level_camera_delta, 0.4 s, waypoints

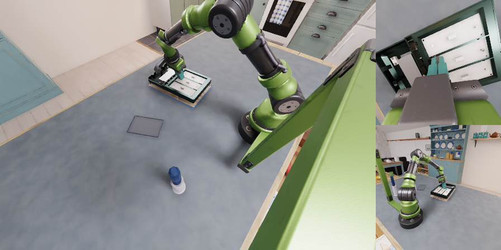R -38 464 619, 24 94 24, 71 0 -71, 6. Camera 533, 0 84 55, 100 0 0

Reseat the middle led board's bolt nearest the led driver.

R501501500500500500494
